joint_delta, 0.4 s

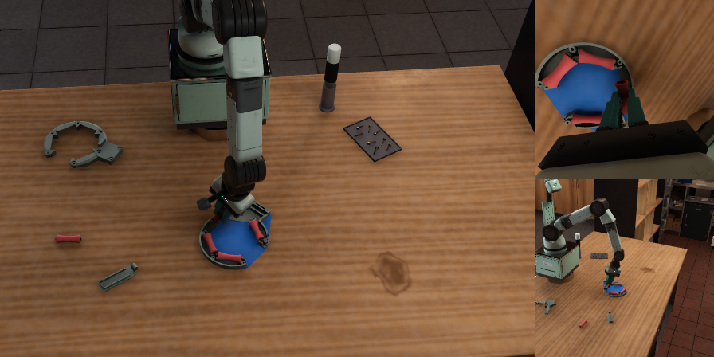R joints -10 53 -4 109 -12 34 -113, 397 -22 64, -23 -21 -95, -71 -63 31, 15. Camera 1486 -98 1429, -65 11 -75, 12 99 4

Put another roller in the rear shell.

R513536496483478480480485
